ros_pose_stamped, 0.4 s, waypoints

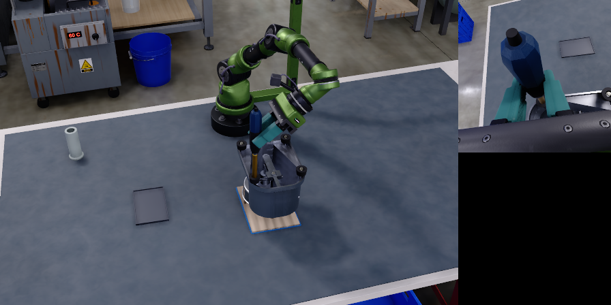R 525 -80 332, 0 -78 -63, -100 0 0, 28. Camera 1641 -423 1209, -76 19 -62, 25 97 -2
pose: {position: {x: 0.5247, y: -0.0796, z: 0.3317}, orientation: {x: 0.639, y: -0.637, z: 0.307, w: 0.304}}
gripper: {position: 0.0275}

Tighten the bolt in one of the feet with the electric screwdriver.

pose: {position: {x: 0.5251, y: -0.0798, z: 0.3263}, orientation: {x: 0.640, y: -0.638, z: 0.304, w: 0.303}}
gripper: {position: 0.0003}
